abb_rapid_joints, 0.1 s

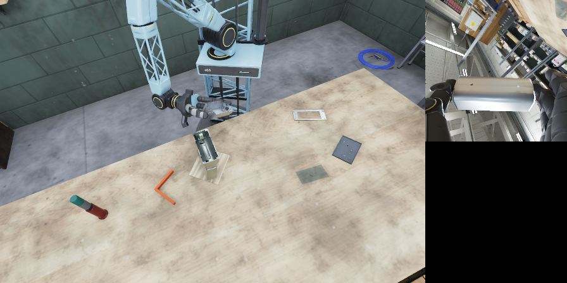R joints 33 38 11 132 84 92 64, 570 77 355, 31 94 13, -73 33 -60, 132, tips 0 -81 176, 30 94 176, 0 75 178, -30 95 177. Torso joints 515. Base. Camera 1110 251 970, -53 -20 -82, -21 97 -10
MoveAbsJ [33.0,38.0,10.7,132.4,84.2,91.9,63.7], vmax, fine, tool0;
g_MoveTo 131.9;
Set_thumb [0.0,-80.7,176.2];
Set_index [30.3,94.2,176.3];
Set_middle [0.0,74.5,178.3];
Set_ring [-30.3,94.8,176.5];
Set_torso [514.9];
Set_base [0.0,0.0,0.0];

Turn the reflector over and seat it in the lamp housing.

MoveAbsJ [34.2,38.8,9.7,135.7,90.6,89.9,69.4], vmax, fine, tool0;
g_MoveTo 117.3;
Set_thumb [0.0,-75.1,178.1];
Set_index [30.3,94.1,176.3];
Set_middle [0.0,65.4,179.7];
Set_ring [-30.3,94.5,176.7];
